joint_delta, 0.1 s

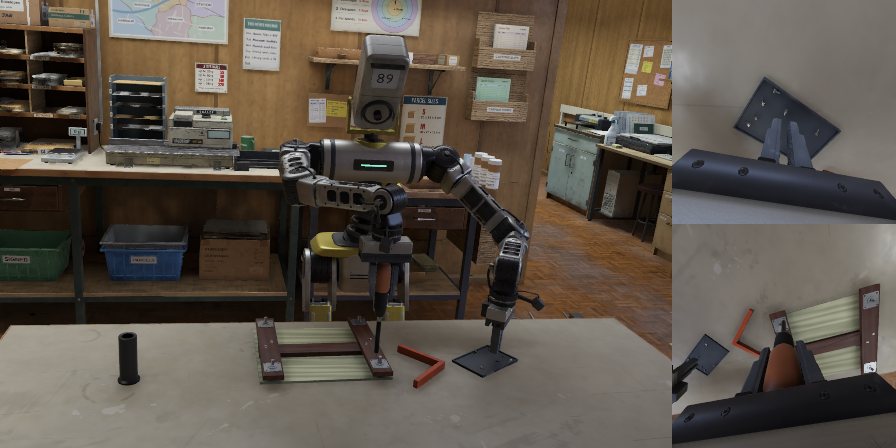R joints 86 5 -77 47 79 -97 41, 578 -57 986, 0 0 -100, 0 -100 0, 34. L joints 46 36 -49 76 -125 91 82, 503 267 803, 0 -1 -100, 82 -58 0, 10. Torso joints 426. Base. Camera 1874 -374 1515, -95 15 -28, 14 99 6

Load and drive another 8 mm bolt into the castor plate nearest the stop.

R501500500501500499501491 L499501500502500499500500 B500500500
